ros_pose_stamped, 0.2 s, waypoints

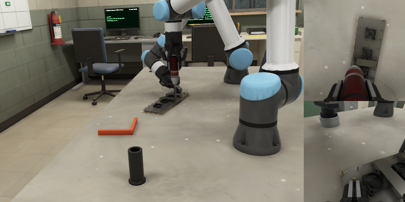R 379 -144 36, -66 56 -50, 64 77 0, 2. L 373 19 193, 0 0 -100, 98 -18 0, 36. Camera 209 1367 463, 19 -93 -31, -98 -18 -5
right_pose: {position: {x: 0.3789, y: -0.1442, z: 0.0362}, orientation: {x: -0.296, y: -0.814, z: -0.171, w: 0.470}}
right_gripper: {position: 0.0020}
left_pose: {position: {x: 0.3727, y: 0.0191, z: 0.1930}, orientation: {x: 0.767, y: 0.642, z: 0.000, w: 0.001}}
left_gripper: {position: 0.0364}

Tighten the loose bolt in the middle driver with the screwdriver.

right_pose: {position: {x: 0.3786, y: -0.1440, z: 0.0362}, orientation: {x: -0.298, y: -0.813, z: -0.169, w: 0.471}}
right_gripper: {position: 0.0007}
left_pose: {position: {x: 0.3734, y: 0.0192, z: 0.1919}, orientation: {x: 0.765, y: 0.644, z: -0.001, w: 0.001}}
left_gripper: {position: 0.0267}
